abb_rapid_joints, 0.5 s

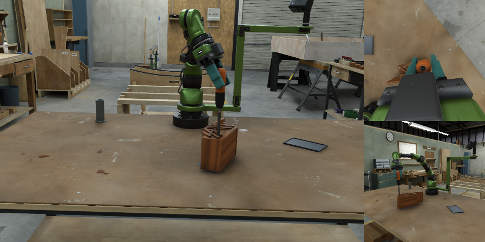R joints 0 37 -5 52 6 93 -97, 574 82 294, 25 47 -84, 89 -46 1, 34. Camera 1688 -30 473, -97 -1 -26, -1 100 3
MoveAbsJ [-0.4,37.1,-5.5,52.3,5.6,92.7,-97.3], vmax, fine, tool0;
g_MoveTo 34.4;

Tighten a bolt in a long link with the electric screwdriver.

MoveAbsJ [-0.4,36.8,-5.4,53.4,5.9,91.9,-97.4], vmax, fine, tool0;
g_MoveTo 0.1;
